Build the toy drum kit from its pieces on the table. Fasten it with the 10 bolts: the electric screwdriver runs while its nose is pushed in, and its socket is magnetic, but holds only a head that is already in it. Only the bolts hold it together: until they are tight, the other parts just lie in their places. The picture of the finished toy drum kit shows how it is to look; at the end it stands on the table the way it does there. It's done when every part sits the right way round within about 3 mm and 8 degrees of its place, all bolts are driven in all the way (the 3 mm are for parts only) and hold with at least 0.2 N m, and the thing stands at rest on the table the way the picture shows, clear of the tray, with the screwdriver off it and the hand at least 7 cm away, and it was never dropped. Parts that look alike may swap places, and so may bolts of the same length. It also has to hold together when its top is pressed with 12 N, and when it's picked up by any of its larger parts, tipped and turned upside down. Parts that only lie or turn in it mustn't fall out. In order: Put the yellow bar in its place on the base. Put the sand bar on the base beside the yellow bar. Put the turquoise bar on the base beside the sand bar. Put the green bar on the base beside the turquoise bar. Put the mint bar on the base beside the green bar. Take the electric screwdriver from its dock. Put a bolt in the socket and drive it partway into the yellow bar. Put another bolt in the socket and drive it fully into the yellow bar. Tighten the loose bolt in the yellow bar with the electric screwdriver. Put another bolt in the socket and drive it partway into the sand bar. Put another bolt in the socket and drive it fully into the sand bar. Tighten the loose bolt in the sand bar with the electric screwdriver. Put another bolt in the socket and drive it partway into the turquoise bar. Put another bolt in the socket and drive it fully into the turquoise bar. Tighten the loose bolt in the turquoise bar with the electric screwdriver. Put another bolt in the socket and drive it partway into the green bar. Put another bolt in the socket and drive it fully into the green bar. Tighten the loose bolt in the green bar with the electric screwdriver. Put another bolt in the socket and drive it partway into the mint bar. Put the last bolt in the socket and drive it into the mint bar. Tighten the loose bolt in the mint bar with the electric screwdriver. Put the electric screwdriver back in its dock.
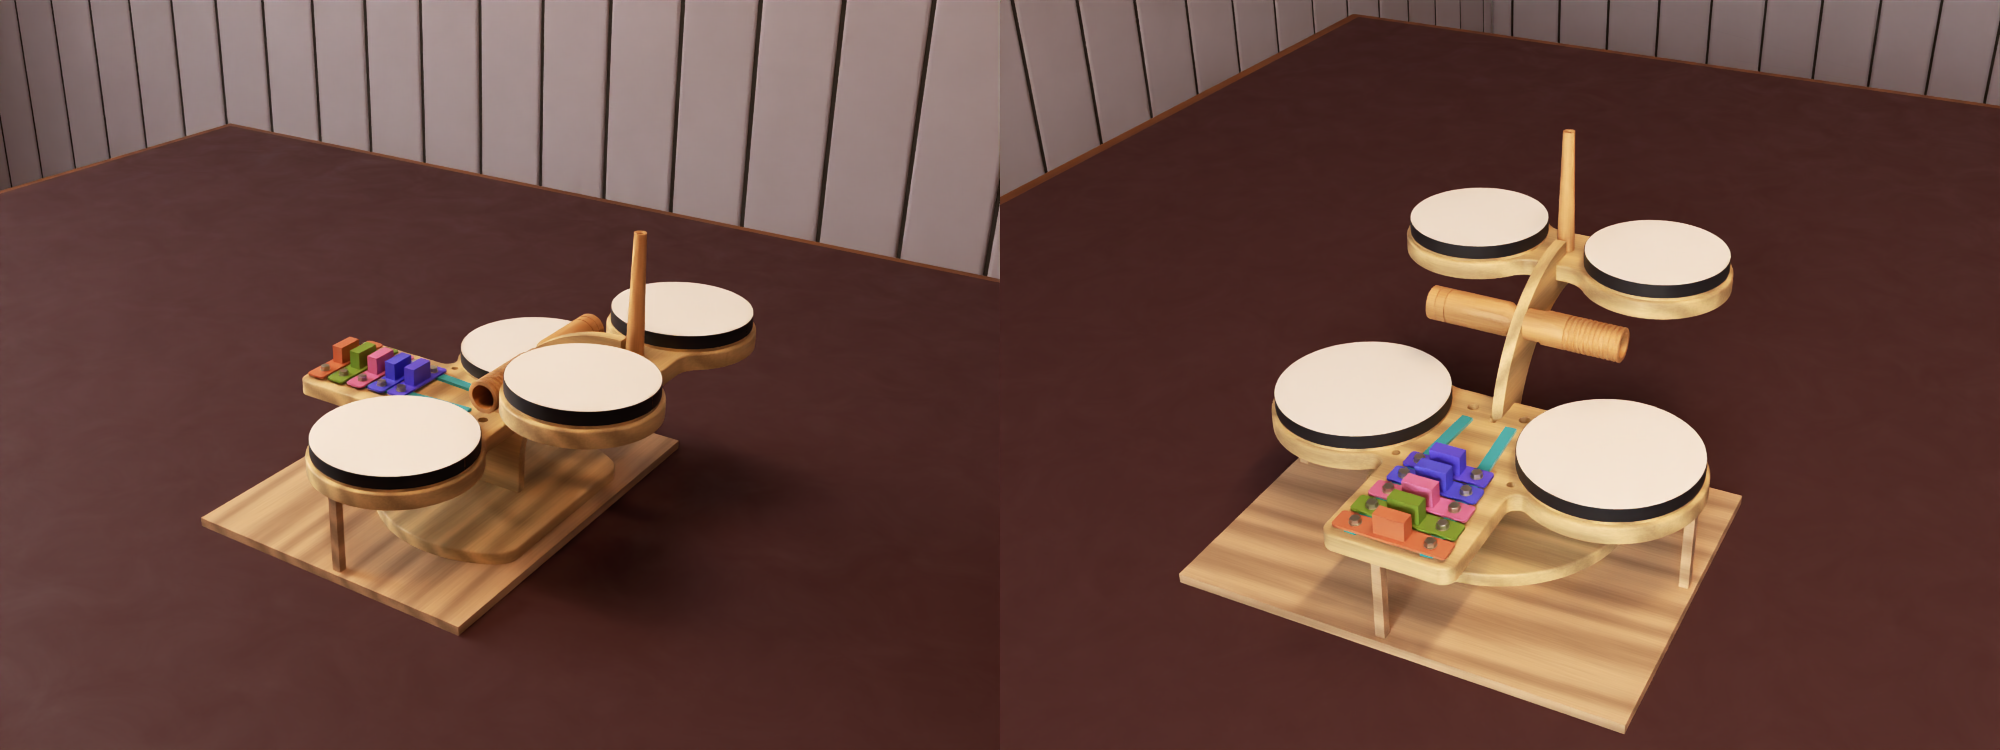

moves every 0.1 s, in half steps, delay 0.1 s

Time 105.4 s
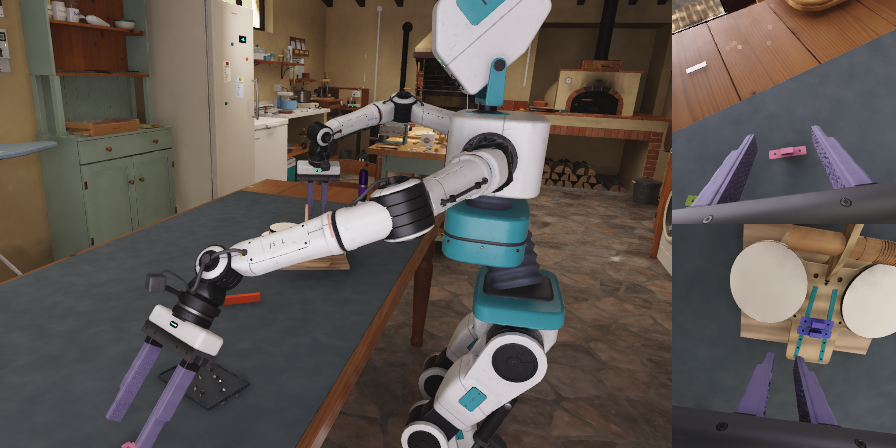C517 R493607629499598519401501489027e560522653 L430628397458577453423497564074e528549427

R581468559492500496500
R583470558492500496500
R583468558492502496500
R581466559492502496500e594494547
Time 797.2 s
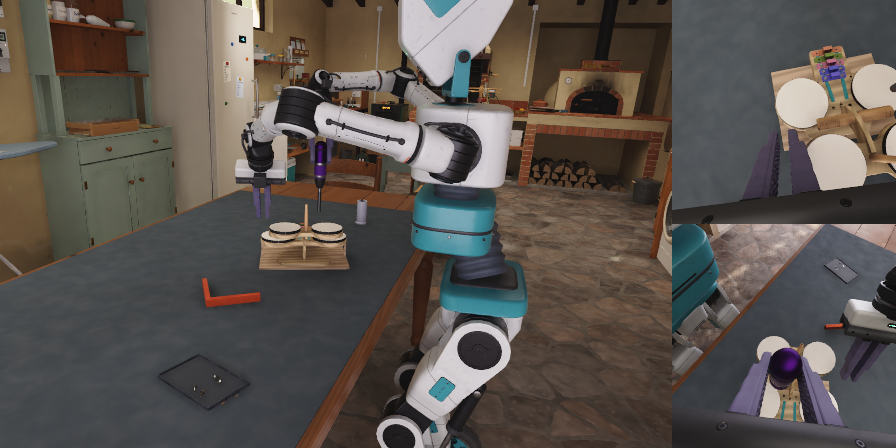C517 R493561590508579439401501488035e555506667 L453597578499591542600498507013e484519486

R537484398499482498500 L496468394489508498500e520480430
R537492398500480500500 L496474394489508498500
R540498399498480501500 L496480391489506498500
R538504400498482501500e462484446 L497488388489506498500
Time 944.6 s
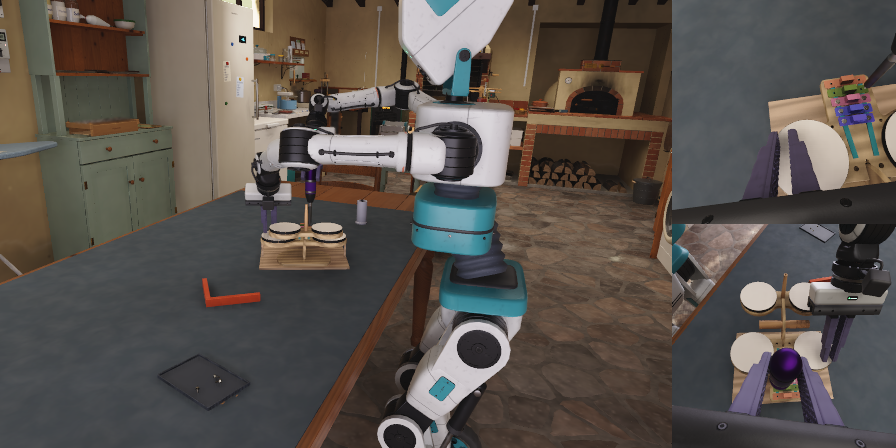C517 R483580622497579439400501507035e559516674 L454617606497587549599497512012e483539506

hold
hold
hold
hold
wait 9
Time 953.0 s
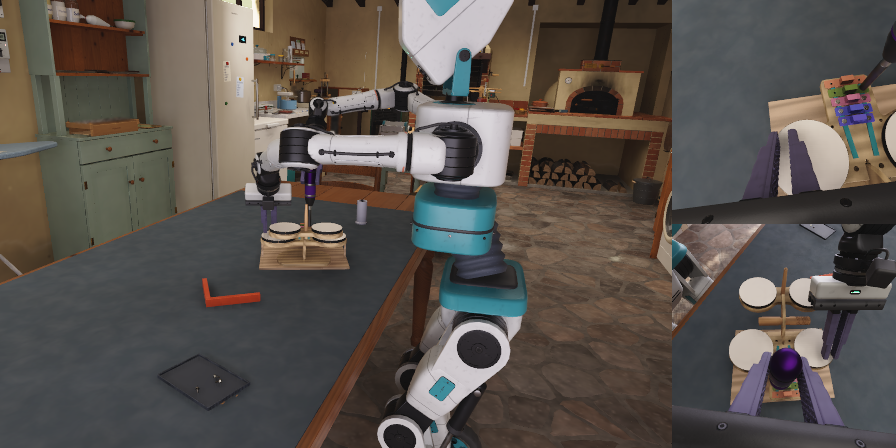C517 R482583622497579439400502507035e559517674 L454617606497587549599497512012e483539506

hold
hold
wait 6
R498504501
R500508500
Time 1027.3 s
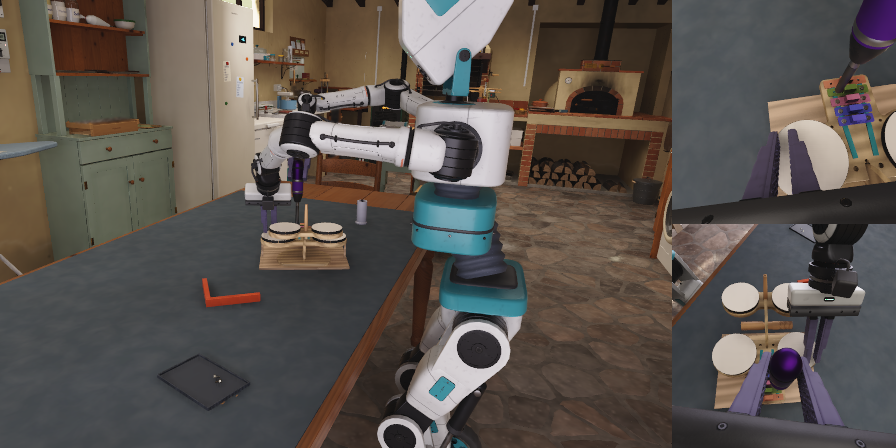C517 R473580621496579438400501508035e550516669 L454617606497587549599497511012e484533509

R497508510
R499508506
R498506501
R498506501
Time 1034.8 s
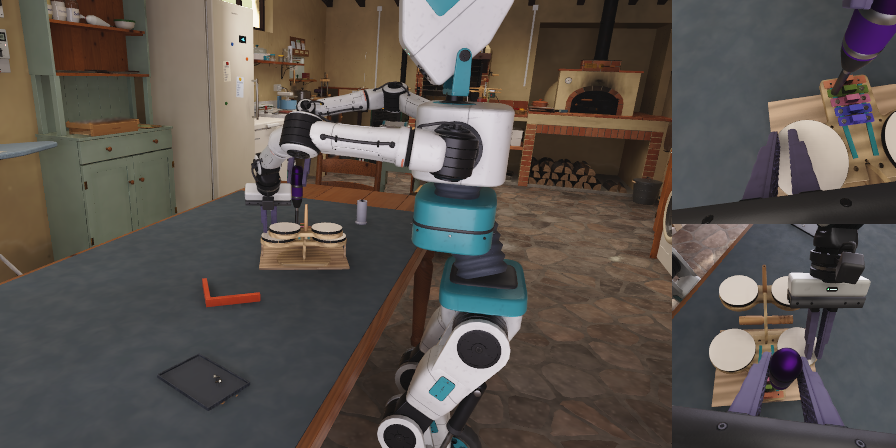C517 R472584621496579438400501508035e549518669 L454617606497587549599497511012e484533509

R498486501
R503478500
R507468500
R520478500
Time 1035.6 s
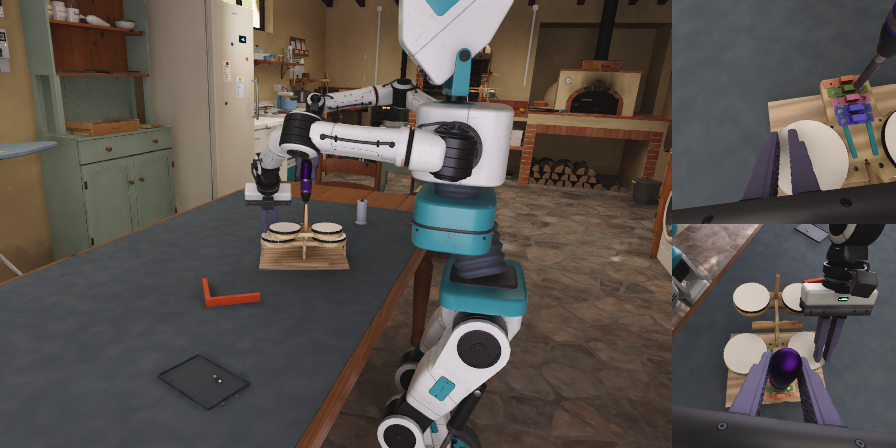C517 R481580621495579438400501508035e558515674 L454617606497587549599497511012e484533509

R510500500
hold
hold
hold
hold
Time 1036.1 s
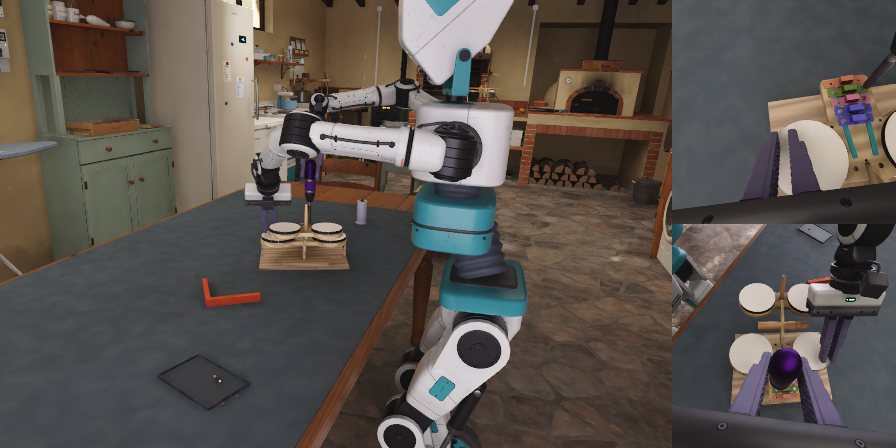C517 R483580621496579438400501508035e559515674 L454617606497587549599497511012e484533509

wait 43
R498500501
R499504506
R500508507
R502510506
R500510503
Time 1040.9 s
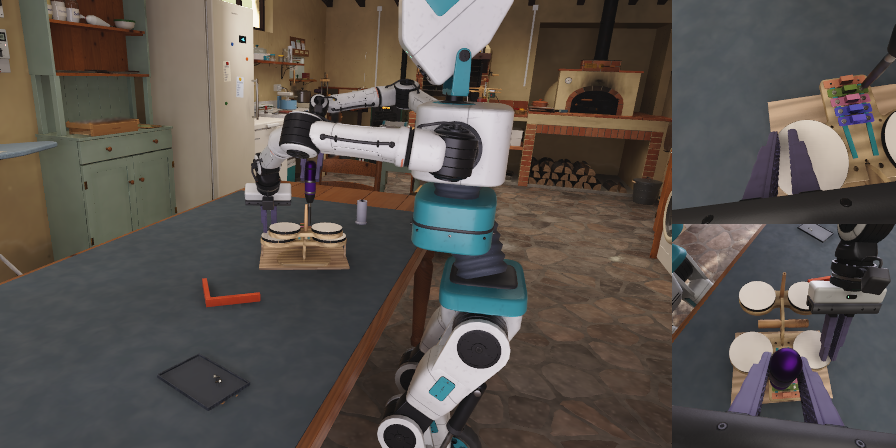C517 R483581622496579438400501508035e560516674 L454617606497587549599497511012e484533509

R498508501
R498506501
hold
R498502501
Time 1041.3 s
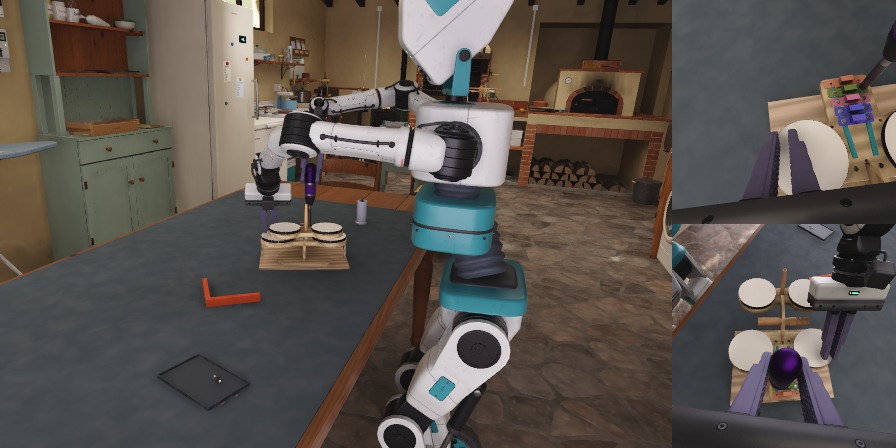C517 R483583622496579438400501508035e559516674 L454617606497587549599497511012e484533509

hold
R499500498e498492497
R502500499
R503498500
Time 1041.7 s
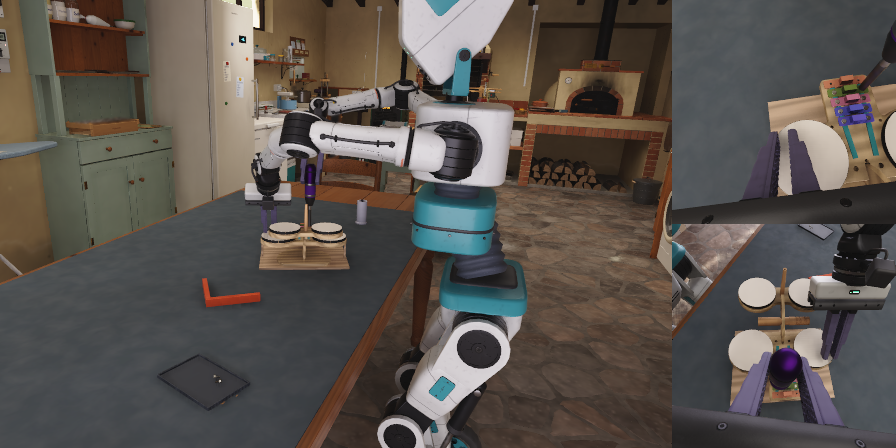C517 R483583622496579438400501508035e559515674 L454617606497587549599497511012e484533509

R501500504
R496500505
R496500501
R496500498
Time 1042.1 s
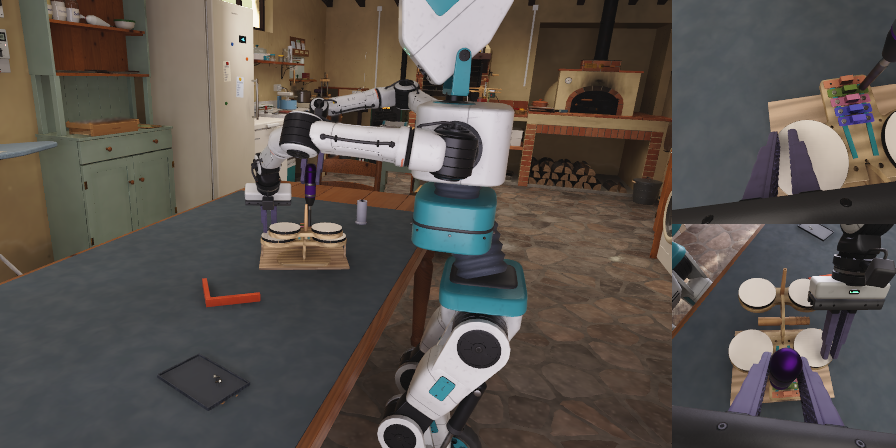C517 R483583623496578438400501508035e559516674 L454617606497587549599497511012e484533509

R499500498
R502500499
R503500500
R500498503
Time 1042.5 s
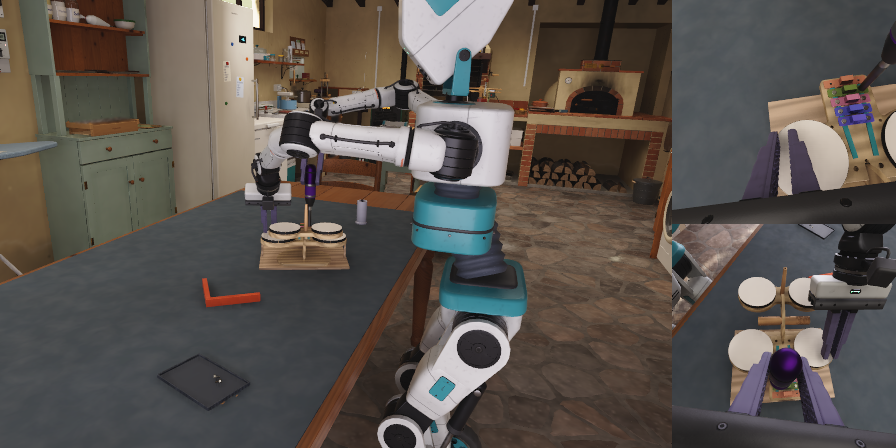C517 R483584622496579439400501508035e559516674 L454617606497587549599497511012e484533509

hold
hold
hold
hold
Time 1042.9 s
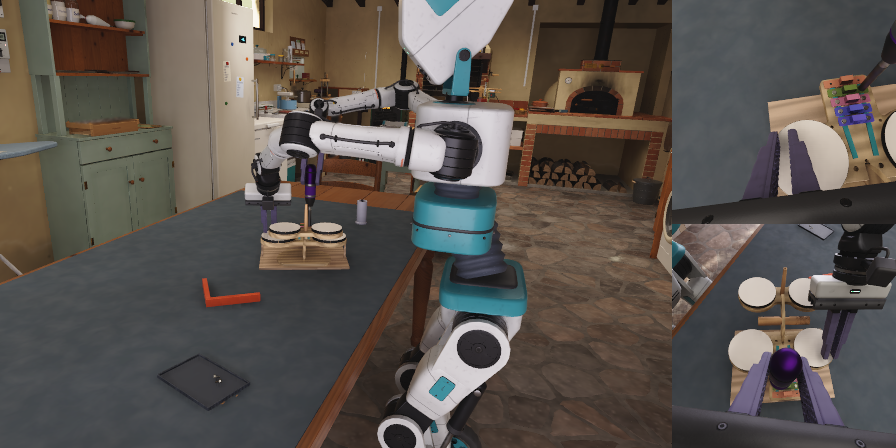C517 R483584623496578438400501508035e559516674 L454617606497587549599497511012e484533509

hold
hold
hold
hold
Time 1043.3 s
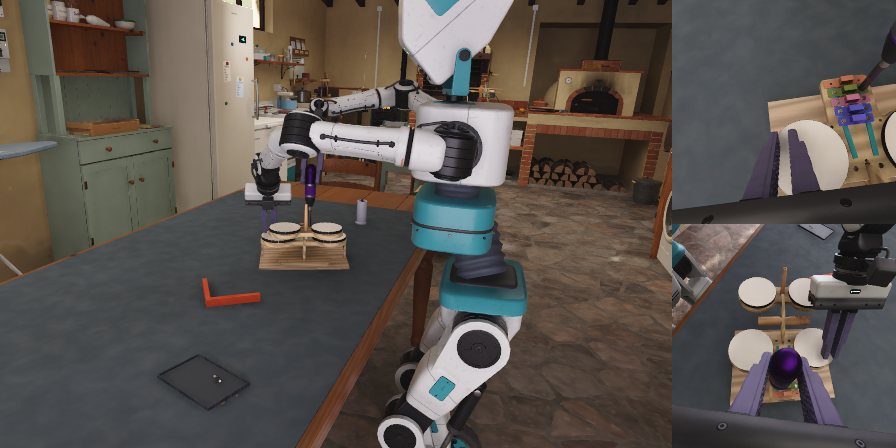C517 R483584623496579438400501508035e559516674 L454617606497587549599497511012e484533509

hold
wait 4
R500500500
R498504501
R498508501
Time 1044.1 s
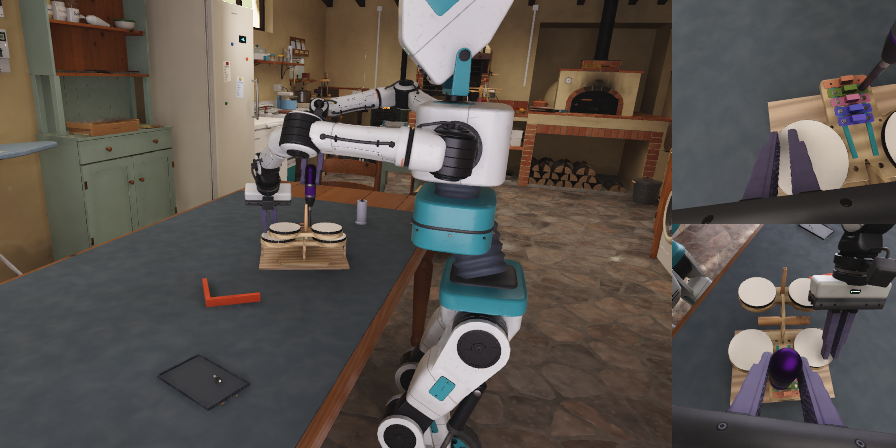C517 R483584623496579438400501508035e559516674 L454617606497587549599497511012e484533509

R498514501
R500516500
hold
R500512500
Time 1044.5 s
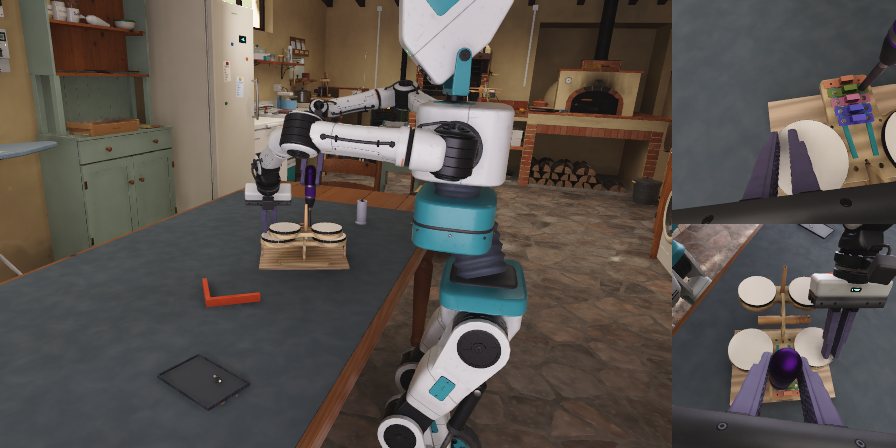C517 R483585623496579438400501508035e559516674 L454617606497587549599497511012e484533509

hold
hold
hold
hold
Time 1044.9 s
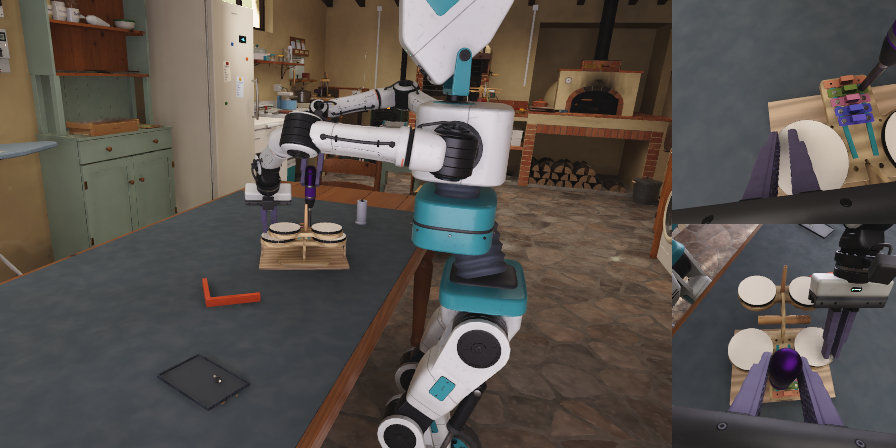C517 R483585623496579438400501508035e559516674 L454617606497587549599497511012e484533509

hold
hold
R500512500
hold
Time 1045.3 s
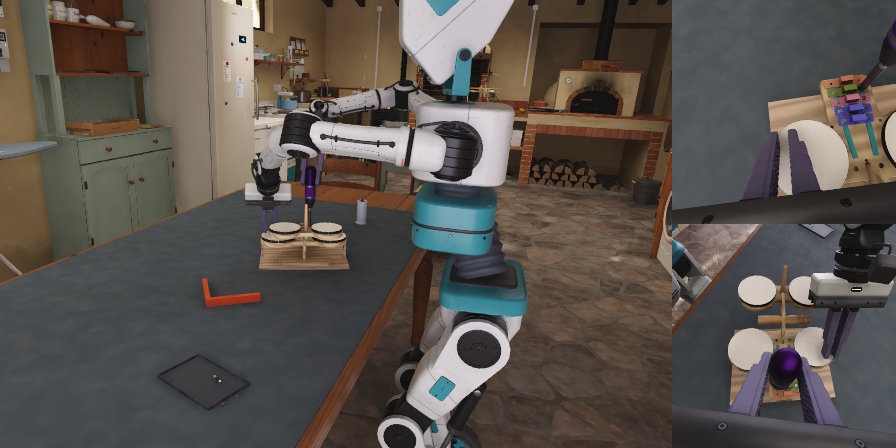C517 R483585622496579438400501508035e559516674 L454617606497587549599497511012e484533509

hold
hold
R498512501
hold
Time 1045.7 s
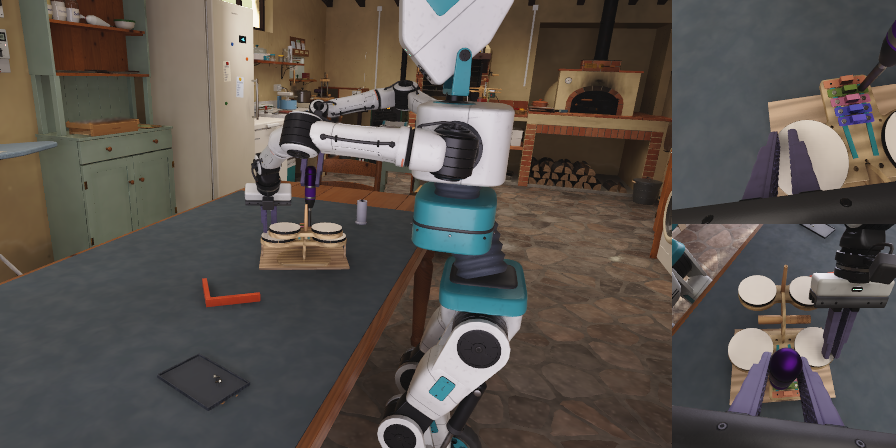C517 R483585622496579438400501508035e559516674 L454617606497587549599497511012e484533509

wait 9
R500510500
R500502500
R500496500
R500490500
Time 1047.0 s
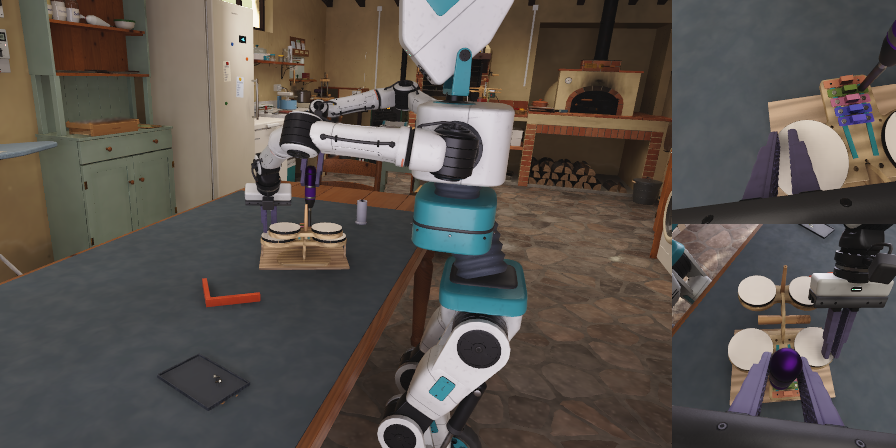C517 R483584623496579438400501508035e559516674 L454617606497587549599497511012e484533509

R498482501
R498472501
R500476500
R500488500
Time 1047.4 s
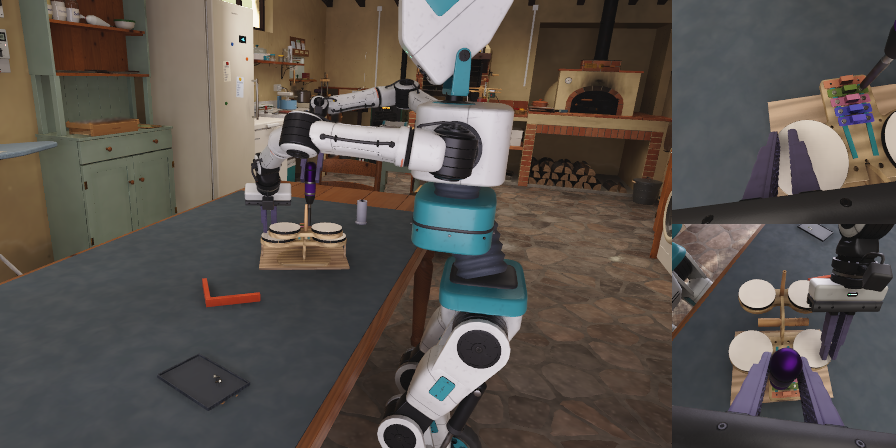C517 R483580623496579438400501508035e560515674 L454617606497587549599497511012e484533509

hold
hold
hold
hold
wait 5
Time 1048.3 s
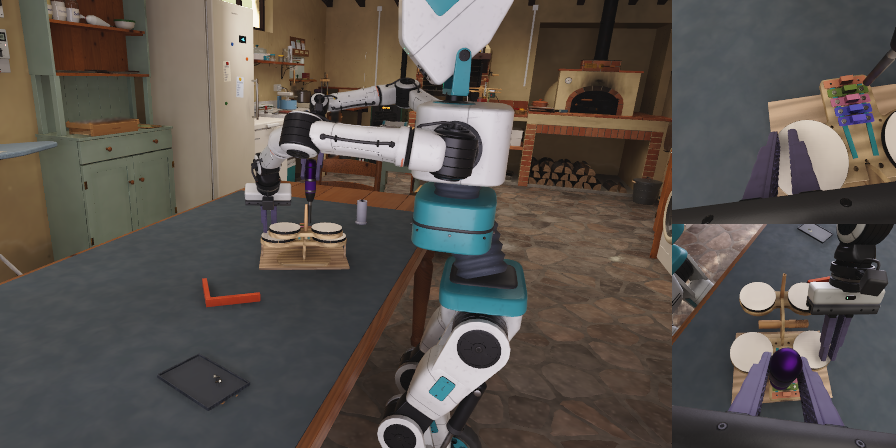C517 R483580623496579438400501508035e560515674 L454617606497587549599497511012e484533509

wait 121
R498498501
R500490500 L502498499
R500478497 L502484496e502482499
R507466480500496500500 L503464483498512501500
R515458459500492500500 L504448462496530501500
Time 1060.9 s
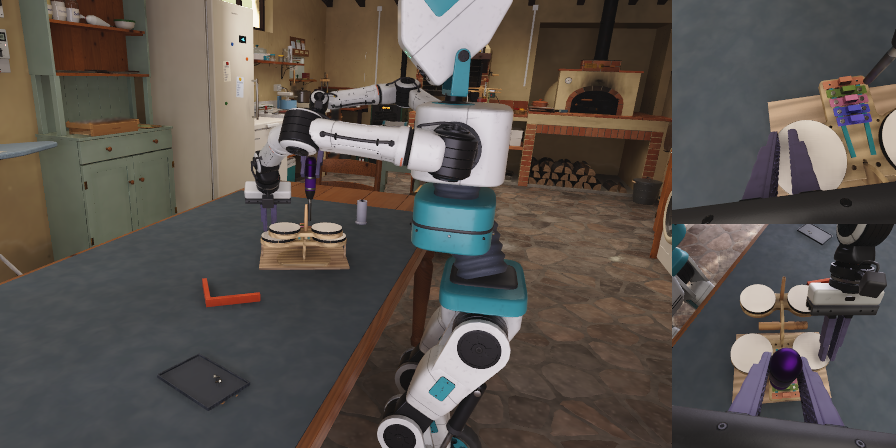C517 R483576621497579438400501507035e560513674 L454614605499588548600497508013e484530507

R521452437500488500500 L505442439494546499500
R526448424499486498500e491466482 L506440421493560500500
R530452416499486498500 L509442408491568502500
R532458412500484500500 L510446403492572503500
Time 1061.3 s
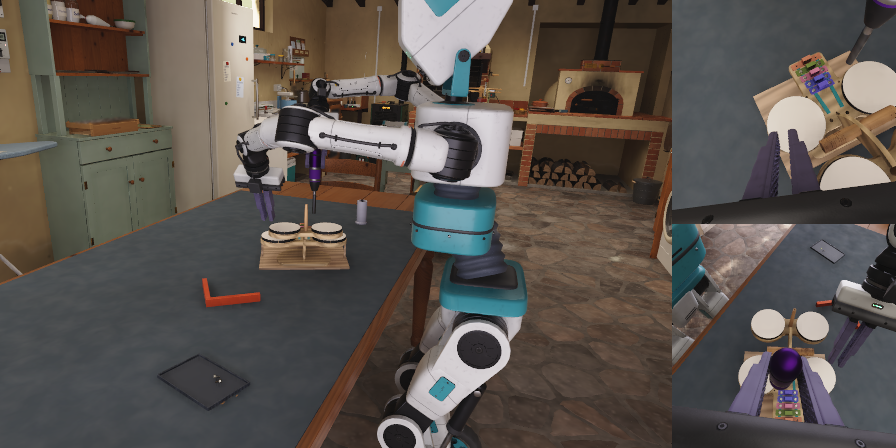C517 R488565605503579438400502497035e558507670 L455601589516590540594498467013e482528497

R531466407500482500500 L510454398491574504500e501486477
R530472406497482500500 L509458394491578504500
R531480405497484500500 L509464391492580506500
R533486406500484500500 L507476388492580506500e503484480
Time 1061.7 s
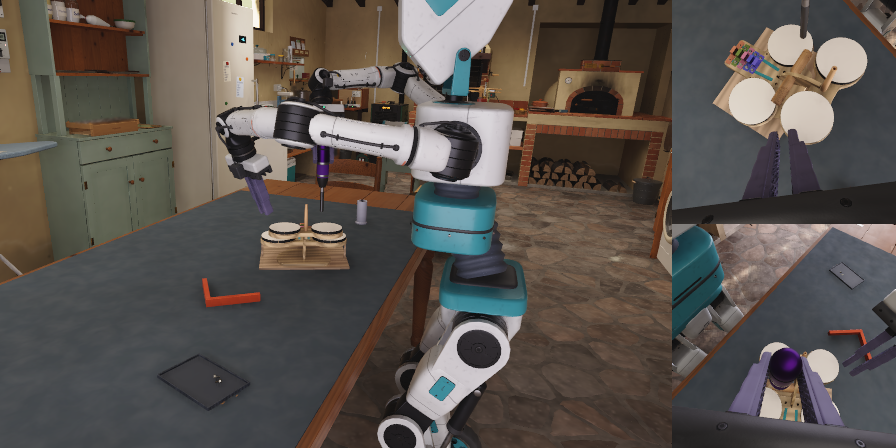C517 R495560585511578439401502484035e553501664 L456592566530593522561499421013e483526492

R533488406500482500500 L504484388493580508500
R533492406498482501500 L498488387494580509500
R533500406498484501500 L498496387497582510500
R534508405499484498500 L498500390497582510500e509488448
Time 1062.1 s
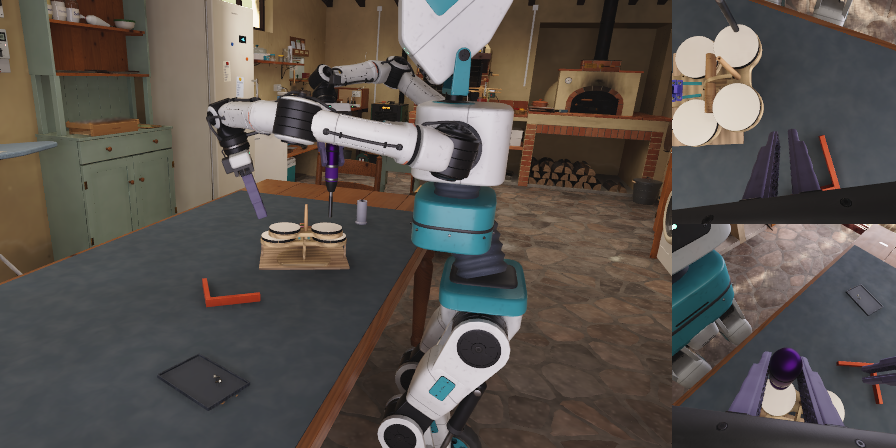C517 R502559564519579441404501471035e545498654 L456589542530595500506499400013e484523483

R534518408499484498500 L496504391499580508500
R532528412498484501500 L496508394500580510500
R528534420498484501500 L497512395502580509500e523496423
R522534429500486500500 L497512395503580508500
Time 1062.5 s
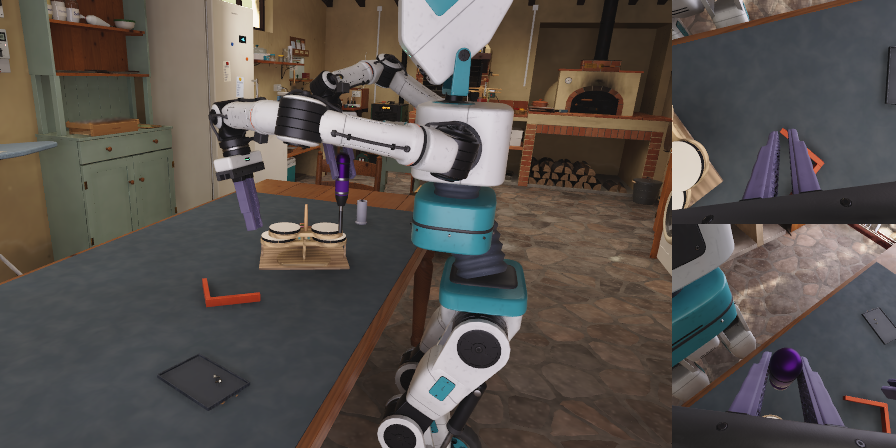C517 R509565544526578444409502459035e536498642 L455591519518597486448498415013e487522468

R514530455 L496516396505580506500
R507524482 L495520399506578505500
R502514499497500500500 L497526402508578504500e550516413
Re500500497 L497532402510580503500
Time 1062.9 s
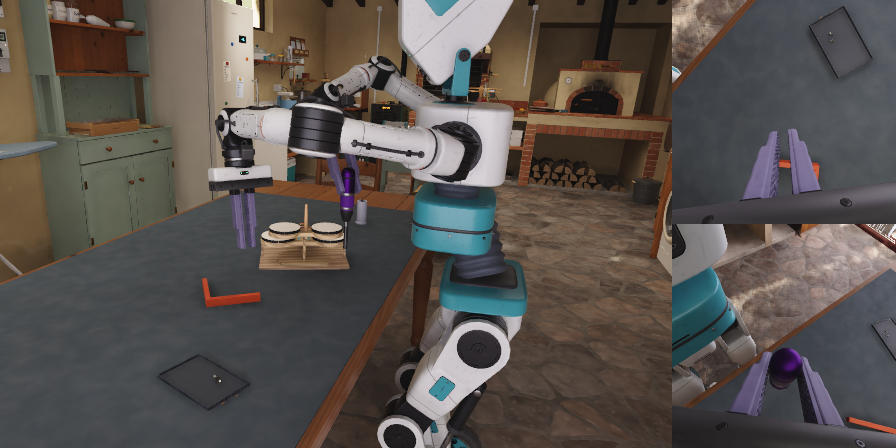C517 R511570538528578444410502456035e532500638 L454595497504599485409498459013e497524448

R498498501500500500500 L496540404508578501500
L497546405508576501500
L498552410507574500500
L499556414509572498500
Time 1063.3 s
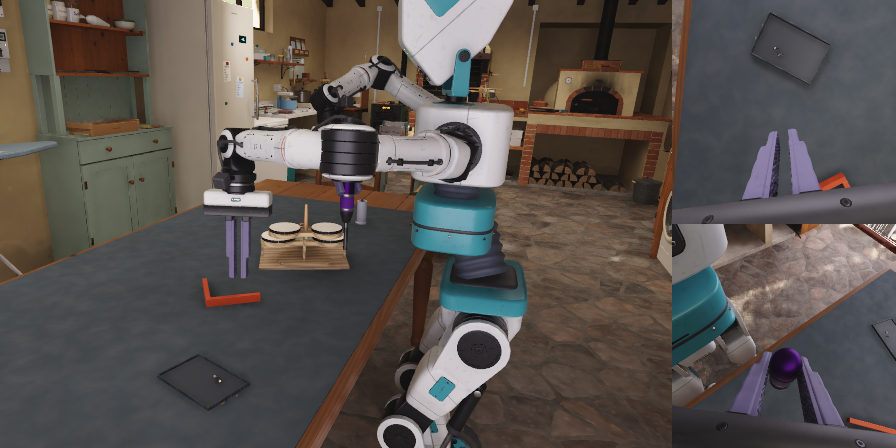C517 R511570538528578444410502456035e532499637 L453603480497600491400498508013e507529436

L498562417508568497500
L499564418506566498500
L501568424506564498500
L503570426505560496495
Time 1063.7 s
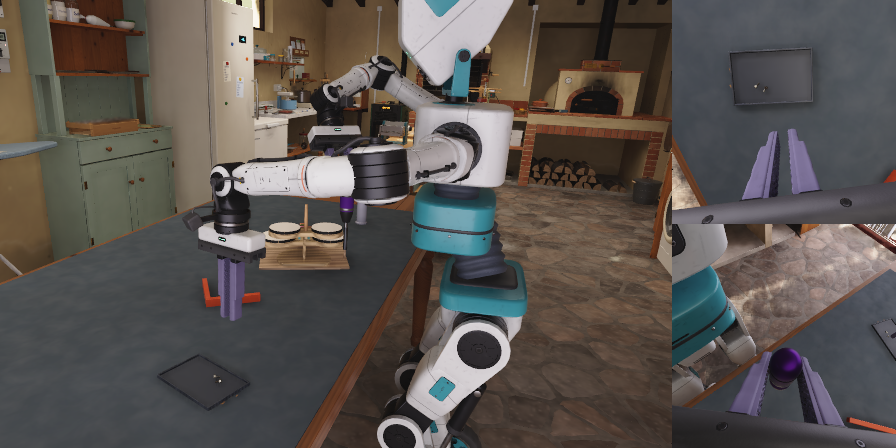C517 R511570538528578444410502456035e532499637 L454619460497600500420498561013e520537425

L503566433505552496500
L501560447503542498500
L502546469502526499500
L502532489e492498503
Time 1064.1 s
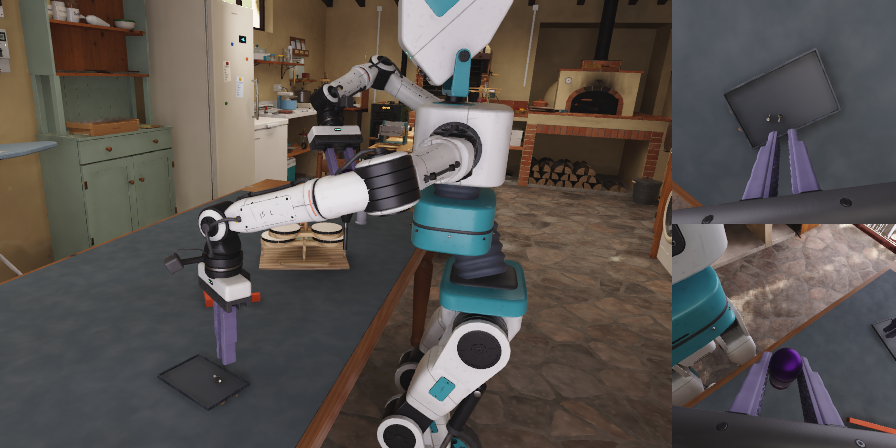C517 R511570538528578444410502456035e532499637 L454632448500600503443498582005e521539425

L500516500500502500500
L498504501
hold
hold
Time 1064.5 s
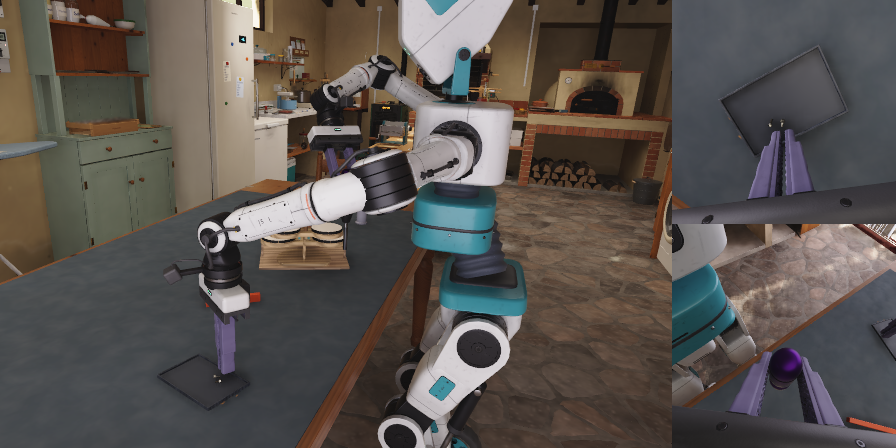C517 R511570538528578444410502456035e532499637 L454634448500600503443498582005e520539425

hold
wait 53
L497500500500498500500
L489500496498492501500
L484502495498488501500
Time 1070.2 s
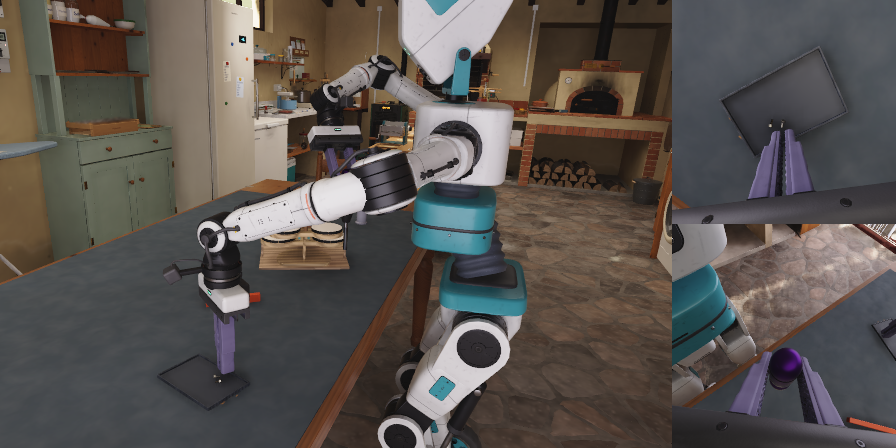C517 R511570538528578444410502456035e532499637 L453634448500600503441498581005e519539426

L488506497500490500500
L495510496500494500500
L499510498
L497508500
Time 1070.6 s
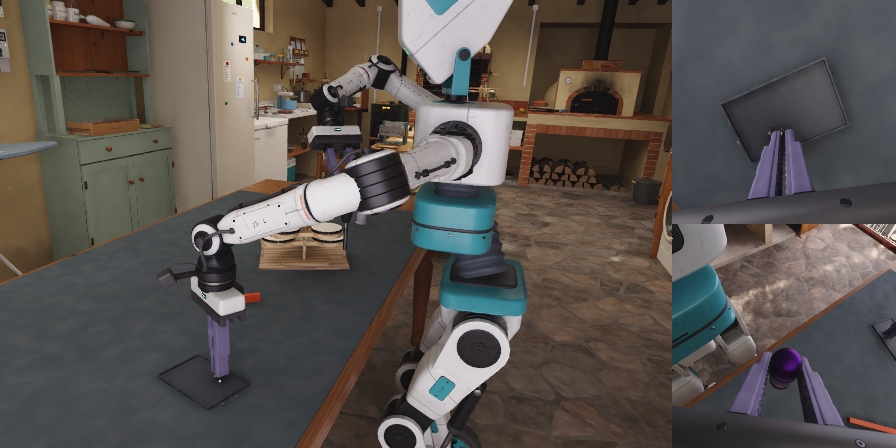C517 R511570538528578444410502456035e532499637 L452636447500600502437498578005e518539427

L493502500500500500497
L490502500
L487502502
L485502503500500500508
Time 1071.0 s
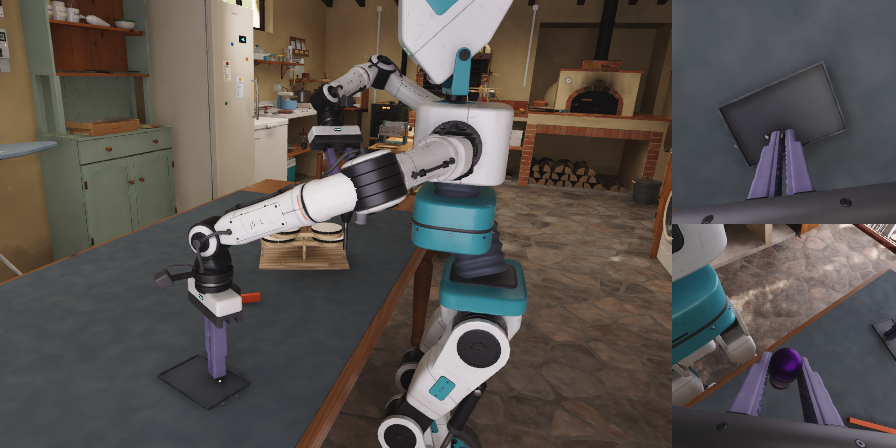C517 R511570538528578444410501456035e532499637 L449635448499600503437497578000e516539428

L488506501
L490502500
L494496499
L501492502500500500513
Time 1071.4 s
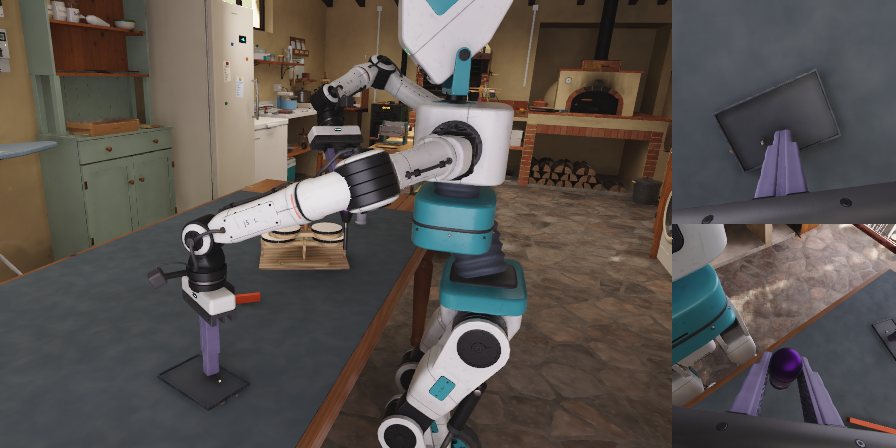C517 R511570538528578444410502456035e532499637 L447635448500600502437498578004e514539429

L508490507
L513492510
L513494510
L512498509
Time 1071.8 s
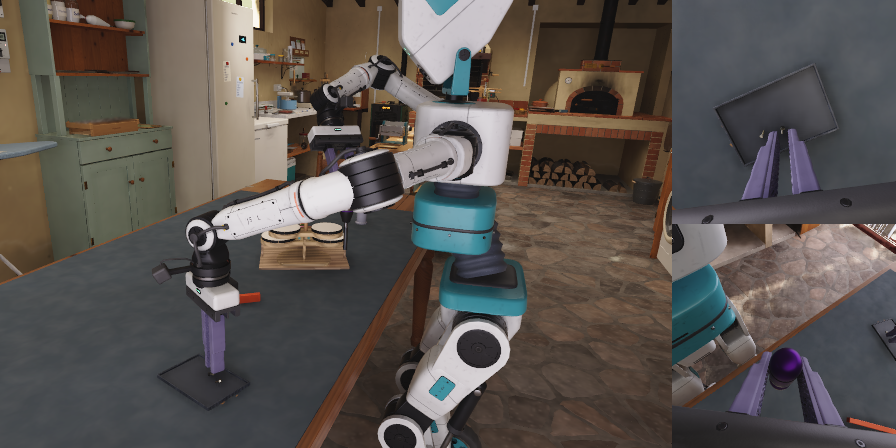C517 R511570538528578444410502456035e532499637 L449634449500600502437498578013e515539428

L506500505
hold
hold
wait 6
L500500500500504500500
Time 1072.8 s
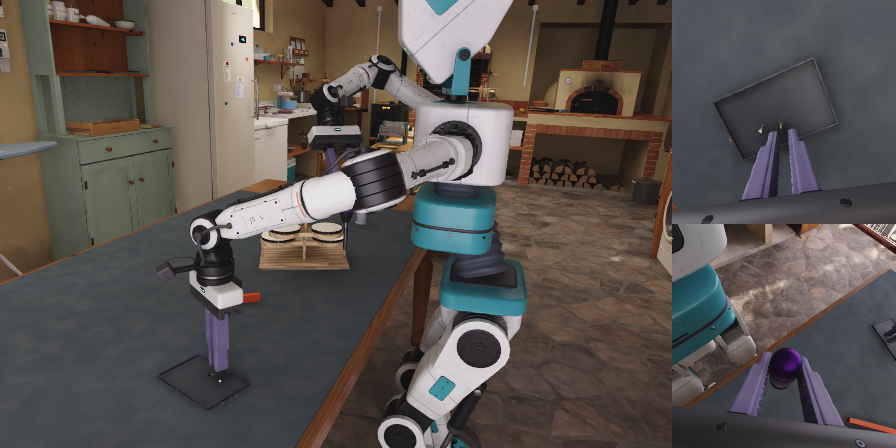C517 R511570538528578444410502456035e532499637 L450634450500600502437498578013e516539428

L502500499500512500500
L502500496500522500497
L501500492500536500506
L500500490500542500500
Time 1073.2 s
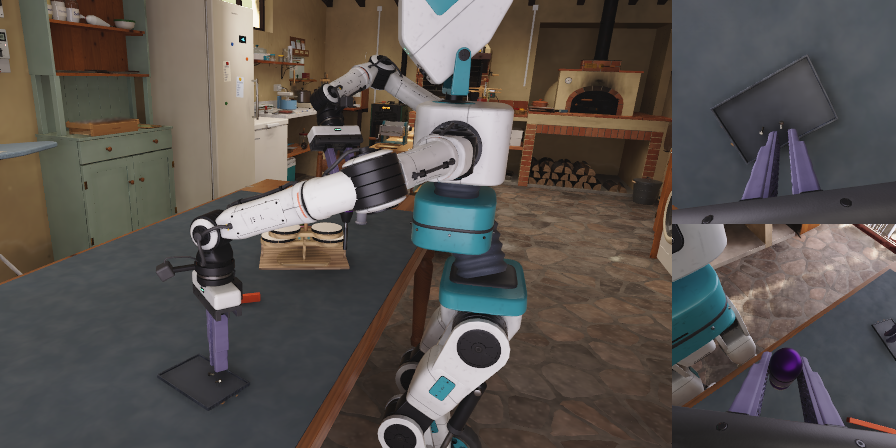C517 R511570538528578444410502456035e532499637 L451634449500600502451498587009e517539427

L501500492500534500500
L501500494500520500500
hold
L500500500500502500500
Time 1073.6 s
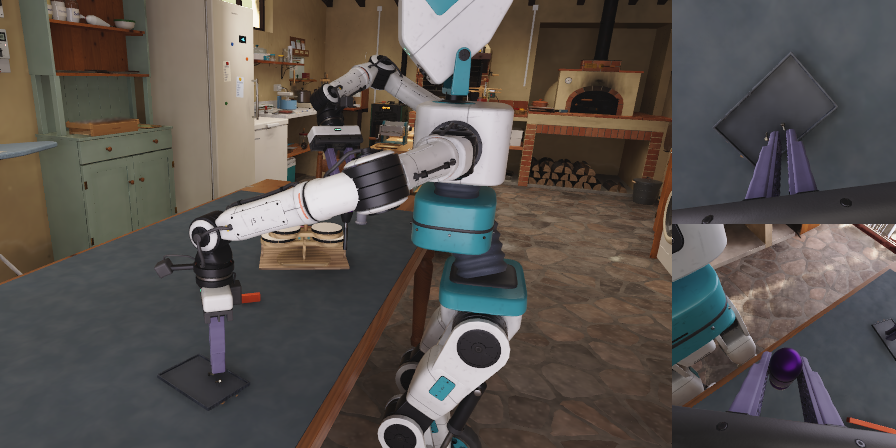C517 R511570538528578444410502456035e532499637 L451634448501600502467498594009e517539427

hold
hold
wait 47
L501500502500492500500
L501500504500482500500
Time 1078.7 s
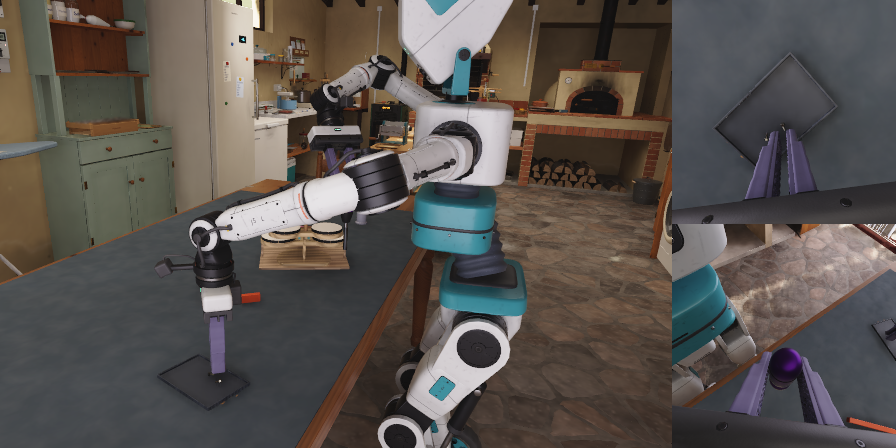C517 R511570538528578444410502456035e532499637 L451634448501600502465498594009e517539427

L500500507500466500500
L503498510500452500500e498494501
Re500504500 L503498510500454500500
L502500509500466500500e498496501
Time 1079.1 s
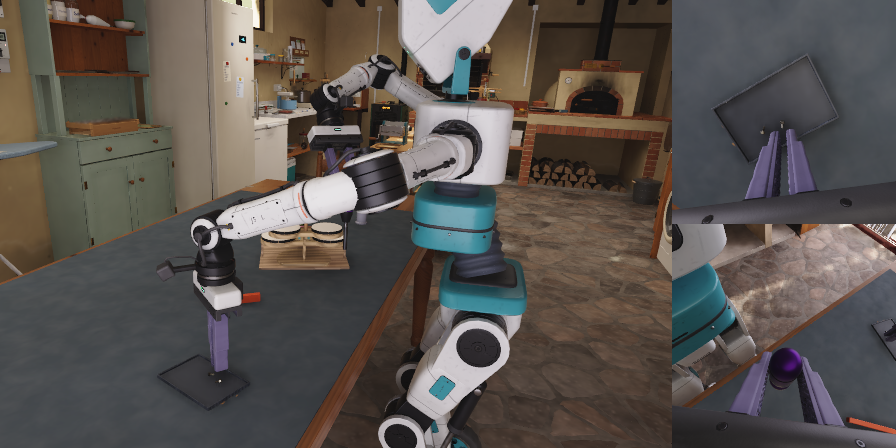C517 R511570538528578444410502456035e532499637 L451634450500600502439498579009e517539427

L501500504500480500500
hold
hold
hold
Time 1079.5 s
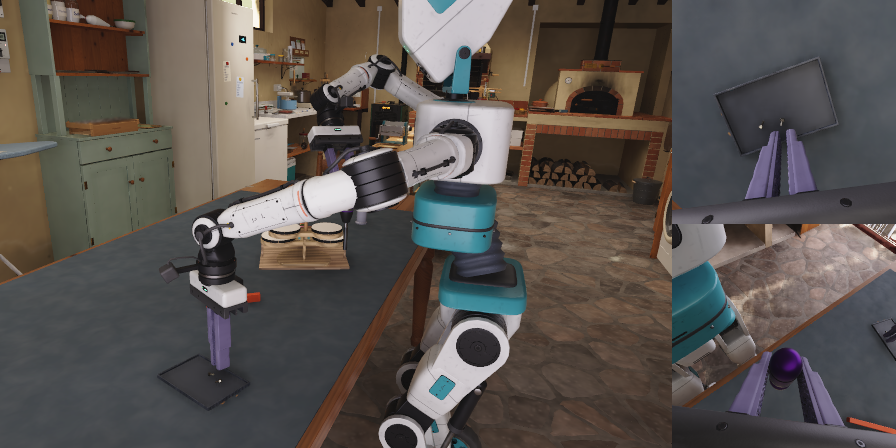C517 R511570538528578444410502456035e532499637 L451634451499600502432498573009e517538427

L500500500
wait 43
L499500498500504500503
L498500497500510500503
L498500497500514500503
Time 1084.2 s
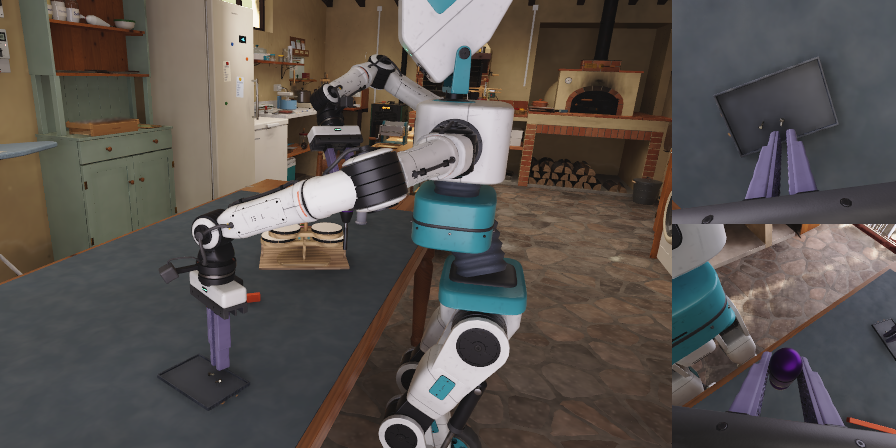C517 R511570538528578444410502456035e532499637 L451634451500600502434498575009e517538427

L498500497500508500503
L498500497500508500495
L495500494500518500500
L492500493501526502500
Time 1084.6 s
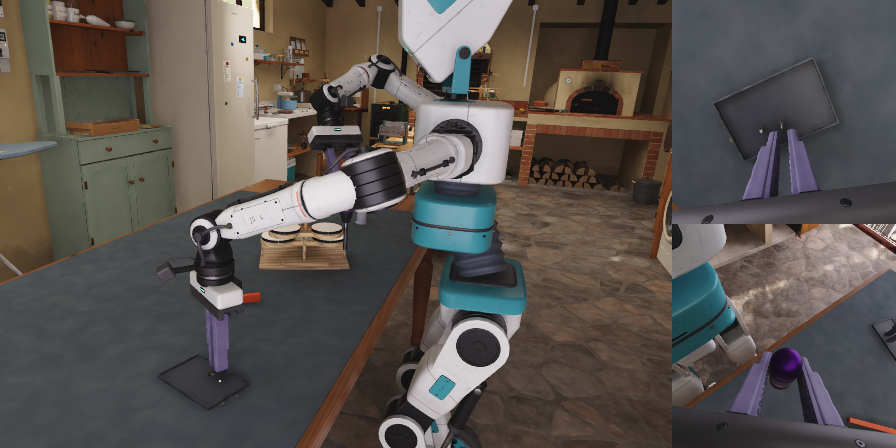C517 R511570538528578444410502456035e532499637 L450634450500600502440498580012e516539428

L492502493501526502500
L492504493498520501500
L495506496
L500508500500504500500
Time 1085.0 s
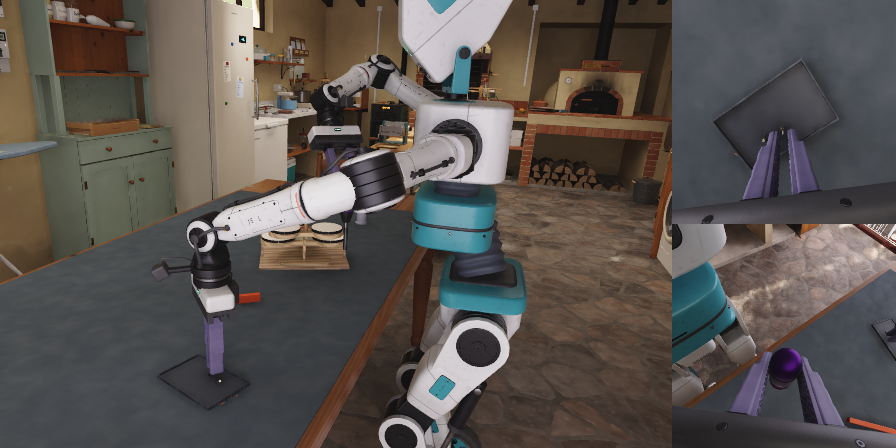C517 R511570538528578444410502456035e532499637 L449635448500600502455498589004e516539428

L502508499
L499508498
L493504498
L492504496
